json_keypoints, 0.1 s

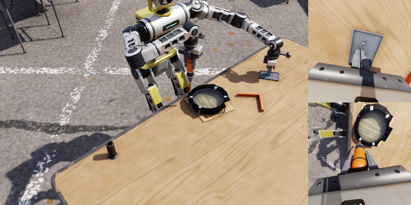R 370 -93 271, 0 0 -100, 94 35 0, 36. L 506 436 15, 0 -1 -100, 53 -85 0, 2. Base. Camera 1278 -940 1188, -61 40 -68, 61 79 -8
{"right": {"points": [370.8, -92.9, 390.8, 344.0, -102.7, 270.9, 396.6, -83.0, 270.7]}, "left": {"points": [505.8, 436.7, 135.1, 511.4, 426.8, 15.1, 499.8, 445.3, 15.1]}, "base": [0.0, 0.0, 0.000]}

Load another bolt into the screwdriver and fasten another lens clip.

{"right": {"points": [370.6, -92.9, 392.1, 348.4, -100.9, 272.2, 391.8, -84.7, 272.0]}, "left": {"points": [505.8, 436.7, 139.6, 510.9, 427.6, 19.6, 500.3, 444.5, 19.6]}}
